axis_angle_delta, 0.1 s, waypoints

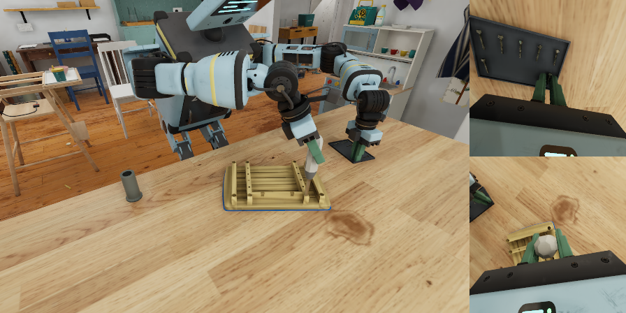R 705 -36 174, 32 39 -86, 78 -63 1, 30. L 642 282 15, 0 0 -100, 96 -27 0, 10. Base. Camera 1020 -490 506, -70 46 -55, 56 83 -1

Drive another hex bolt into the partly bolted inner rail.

right position: 0.0 0.0 -0.5; rotation: 0.04 0.99 -0.09 0.5; gripper: 0.0
left position: 0.0 0.0 -0.2; rotation: 0.61 -0.77 -0.18 0.6; gripper: 1.0
base: 0.0 0.0 0.0
